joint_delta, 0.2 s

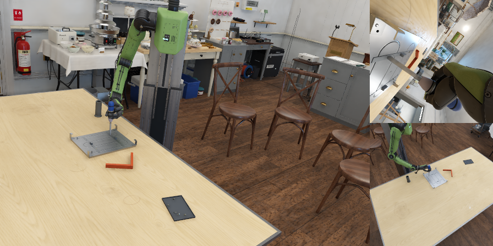R joints -28 17 88 30 -75, 395 -287 900, 87 -49 -3, 49 87 -2, 6, tips 18 37 122, 24 60 124, 6 57 123, -10 43 56. Torso joints 848. Base. Camera 2088 -38 1657, -91 10 -40, 4 99 15

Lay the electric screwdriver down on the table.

R494507518494510494t502521491i498489496m499494497r500499500 B500500500
